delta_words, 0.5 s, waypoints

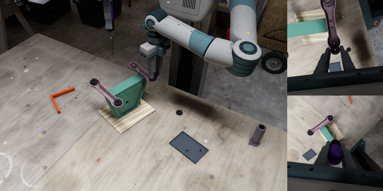R -130 512 927, -1 100 0, 1 0 100, 33. L 51 739 894, 1 100 0, 75 -1 66, 31. Base. Camera 976, 0 70 72, 100 0 0

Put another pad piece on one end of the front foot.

R up 1 close 10 L left 11 down 18 away 10 tipaway 0 close 31 B500500500
